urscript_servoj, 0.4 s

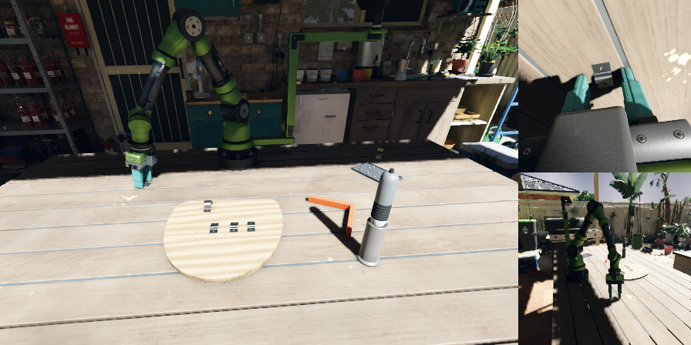R joints 38 27 -25 126 0 24 -146, 157 -331 17, -5 -21 -98, 97 -25 0, 40. Camera 906 29 422, -88 5 -47, 7 100 -2
servoj([0.6616, 0.4686, -0.4288, 2.1935, -0.0046, 0.4267, -2.5476])
rq_move(147)

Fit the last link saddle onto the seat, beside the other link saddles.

servoj([0.6632, 0.4681, -0.4277, 2.1928, -0.0057, 0.4276, -2.5495])
rq_move(169)
